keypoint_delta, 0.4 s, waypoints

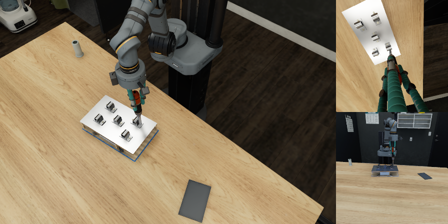R -123 839 616, 2 100 -1, 21 0 98, 33. Base. Camera 1080, 0 83 56, 100 0 0

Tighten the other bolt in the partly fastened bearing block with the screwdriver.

R498464504504500532490500468 B500500500
